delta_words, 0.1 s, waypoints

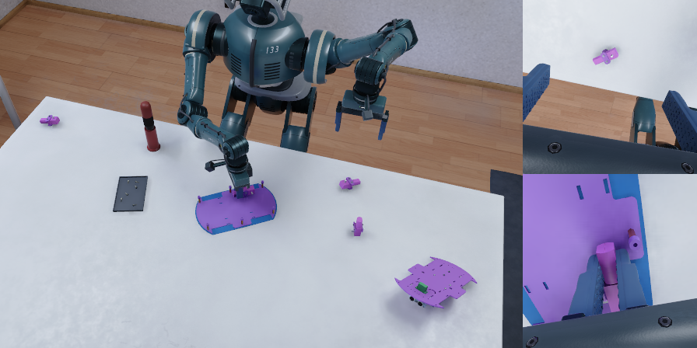R -72 1355 1142, 1 100 0, -31 0 95, 14. L 278 1058 1120, 1 100 0, -96 1 29, 110. Base. Camera 1378, 0 74 67, 100 0 0

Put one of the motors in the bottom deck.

R left 2 down 2 cw 1 tipright 1 close 13 L right 0 B501500500
